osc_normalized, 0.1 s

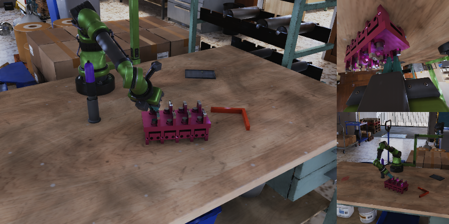R 452 31 111, -39 56 -74, -83 -56 1, 6. Camera 1270 -463 631, -72 49 -49, 55 84 2

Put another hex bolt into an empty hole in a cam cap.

[0.000, 0.000, 0.000, 0.000, 0.000, 0.000, 1.00]
